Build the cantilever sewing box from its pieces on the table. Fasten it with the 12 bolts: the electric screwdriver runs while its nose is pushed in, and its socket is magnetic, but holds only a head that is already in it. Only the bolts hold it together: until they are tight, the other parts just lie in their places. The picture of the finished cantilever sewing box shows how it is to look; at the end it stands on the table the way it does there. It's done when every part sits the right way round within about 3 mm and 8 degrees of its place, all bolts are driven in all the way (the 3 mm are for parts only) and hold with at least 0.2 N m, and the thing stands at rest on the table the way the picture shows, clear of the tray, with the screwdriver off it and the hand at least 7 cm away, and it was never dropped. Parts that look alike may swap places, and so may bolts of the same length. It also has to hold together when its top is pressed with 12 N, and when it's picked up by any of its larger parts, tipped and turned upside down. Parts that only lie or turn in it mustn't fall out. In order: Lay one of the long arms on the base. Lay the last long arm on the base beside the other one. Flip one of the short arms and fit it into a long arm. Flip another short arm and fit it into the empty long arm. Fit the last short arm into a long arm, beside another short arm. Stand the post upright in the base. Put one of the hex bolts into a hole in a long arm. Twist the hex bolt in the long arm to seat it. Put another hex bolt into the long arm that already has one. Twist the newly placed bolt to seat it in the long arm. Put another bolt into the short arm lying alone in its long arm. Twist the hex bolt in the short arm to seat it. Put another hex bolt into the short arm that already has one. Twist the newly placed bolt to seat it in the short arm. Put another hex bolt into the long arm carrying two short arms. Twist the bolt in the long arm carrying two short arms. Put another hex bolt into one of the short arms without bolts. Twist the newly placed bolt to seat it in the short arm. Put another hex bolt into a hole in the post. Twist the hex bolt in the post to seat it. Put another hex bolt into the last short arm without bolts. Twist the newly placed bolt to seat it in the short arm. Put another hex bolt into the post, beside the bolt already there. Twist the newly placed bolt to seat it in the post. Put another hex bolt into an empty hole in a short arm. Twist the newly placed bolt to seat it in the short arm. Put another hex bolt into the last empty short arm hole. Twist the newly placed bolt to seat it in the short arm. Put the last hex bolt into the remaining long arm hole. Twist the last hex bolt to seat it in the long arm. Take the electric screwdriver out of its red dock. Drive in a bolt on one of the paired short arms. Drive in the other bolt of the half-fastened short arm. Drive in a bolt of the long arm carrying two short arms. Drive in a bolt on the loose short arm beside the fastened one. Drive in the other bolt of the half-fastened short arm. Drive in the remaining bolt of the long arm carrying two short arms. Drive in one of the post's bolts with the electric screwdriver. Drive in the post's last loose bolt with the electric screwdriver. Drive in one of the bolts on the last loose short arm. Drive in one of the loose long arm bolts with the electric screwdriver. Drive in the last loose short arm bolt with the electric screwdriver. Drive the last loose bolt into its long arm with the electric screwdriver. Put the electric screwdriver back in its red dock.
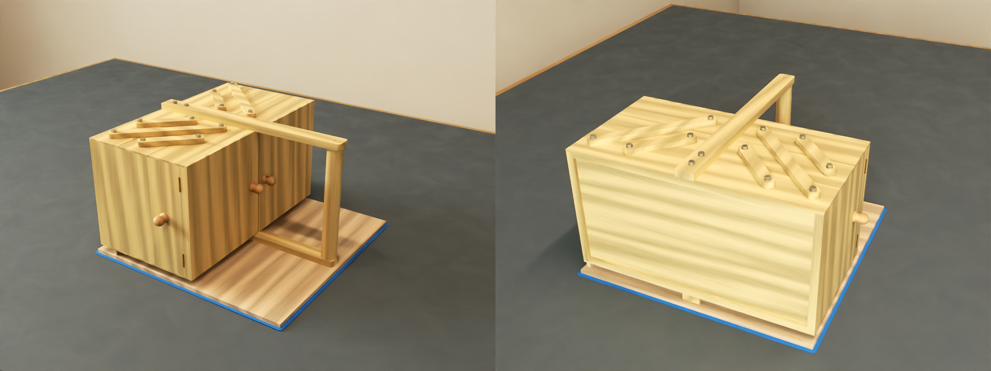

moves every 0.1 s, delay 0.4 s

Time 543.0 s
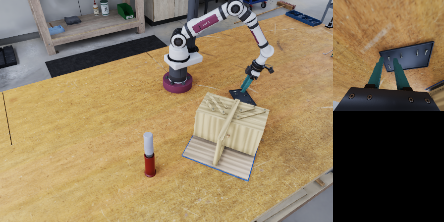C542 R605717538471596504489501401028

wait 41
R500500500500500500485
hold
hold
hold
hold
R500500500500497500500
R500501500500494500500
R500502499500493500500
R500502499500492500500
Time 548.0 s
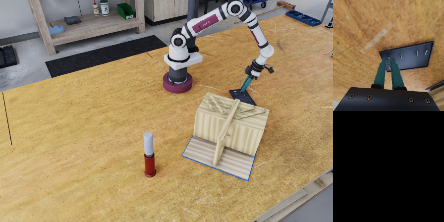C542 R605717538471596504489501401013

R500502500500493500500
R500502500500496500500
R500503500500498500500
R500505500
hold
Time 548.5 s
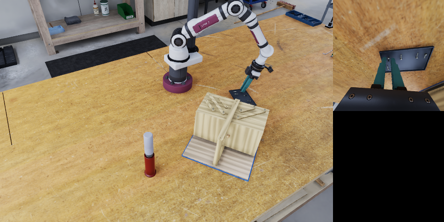C542 R606718537471596500501501400013

hold
R500501500500500500487
hold
hold
hold
hold
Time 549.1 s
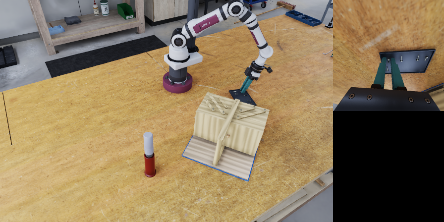C542 R605719537471596500504501400013

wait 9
R500495499500500499500
R500486497
R500477491503502498500
R500472481508503495500
R500471474512503493500
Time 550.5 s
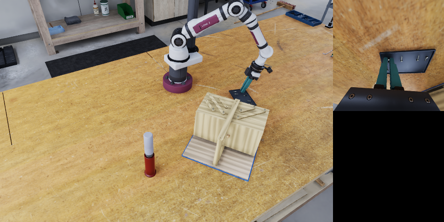C542 R605719537471596500504501400006

R499474471514502492500
R497477470514502490500
R496479470513502488500
R495479470511501487500
R494480469510501486500
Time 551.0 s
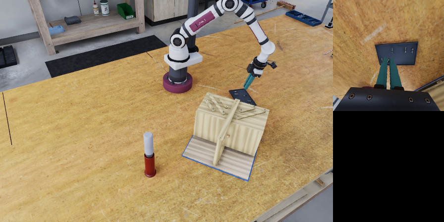C542 R606705528481597514501515401006

R493481470509502485500
R492481470507502484500
R491482470505502483500
R490483470504502483500
R488484471502503483500
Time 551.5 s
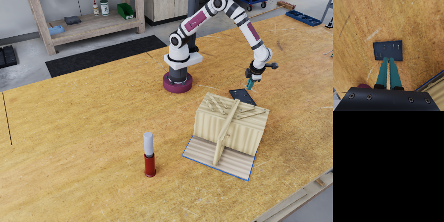C542 R603695513503594535504535406006

R487485472500503482500
R487485472499503482500
R487486473498503483500
R486487475496504483500
R485487475495505483500
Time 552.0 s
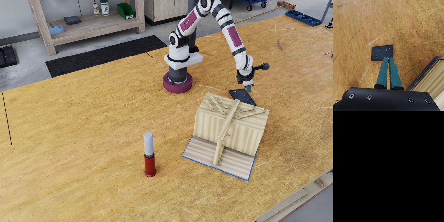C542 R597684494538582543513541410006

R485488476494505484500
R484489477493505485500
R484490479492506485500
R484491479491506485500
R483493480491507487500
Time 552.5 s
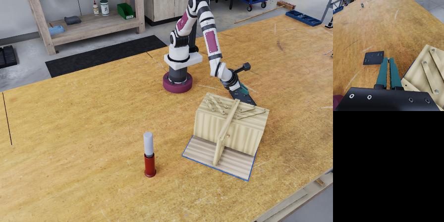C542 R589676480566567534518530406006

R482494480491508488500
R484498482492507490500
R487505486495505494500
R491509491498504497500
R496510496
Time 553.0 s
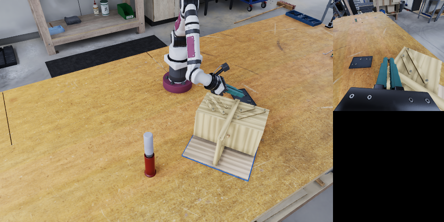C542 R580672468586549515512510401006

R500508499
hold
R500501501
hold
hold
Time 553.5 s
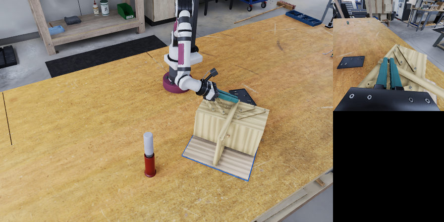C542 R575675462591542506505503400006

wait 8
R499500499499500499500
R498501499499500498500
hold
hold
R500501500
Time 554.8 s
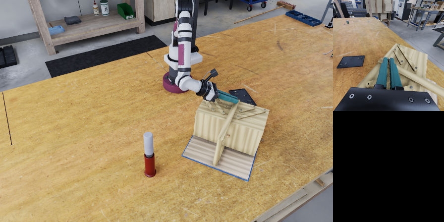C542 R575675463590542506505503400006

hold
R500501500
R500501500
R500502500
hold
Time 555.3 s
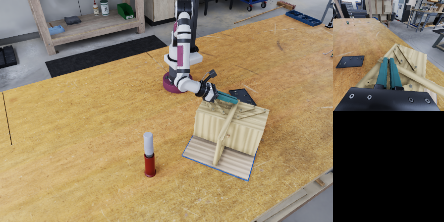C542 R574676462591541505505502400006

R500502500
hold
hold
R500503500
hold
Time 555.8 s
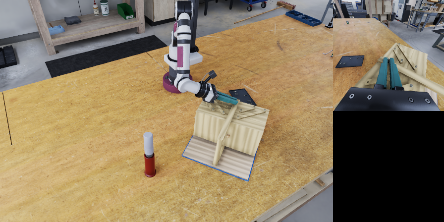C542 R574676462591541505505502400006

hold
hold
R500502500
R500500500
R500497500
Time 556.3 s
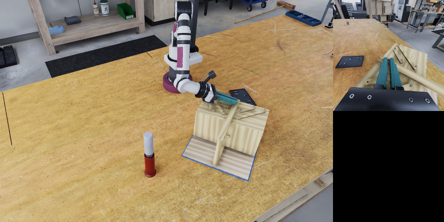C542 R574677462592540505505502400006

hold
hold
R500499500
hold
hold
hold
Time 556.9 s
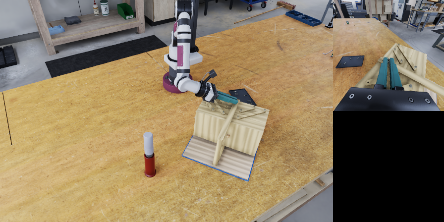C542 R574676462591541505505502400006

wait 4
R500500500501500499500
R500500501
R500501501
hold
R500501500
R500501500
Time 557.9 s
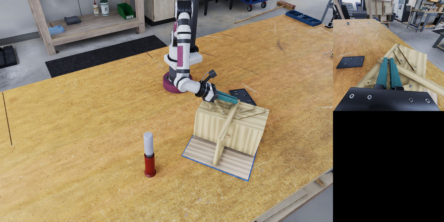C542 R574676462592540506505502400006

R500501500
R500502500
R500502500
R500502500
R500502500
hold
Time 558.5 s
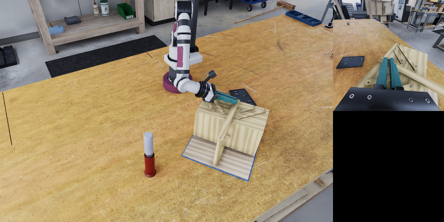C542 R574676463592540506505502400006

hold
hold
hold
hold
hold
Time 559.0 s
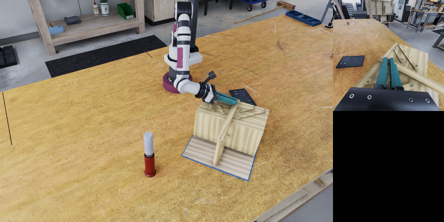C542 R574677463592540506505502400006

hold
hold
hold
R500500500500500500514
R500500500500500500507
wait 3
R500494500499499500500
R500485500497498501500
R500484499492493505500
R500488498487486510495
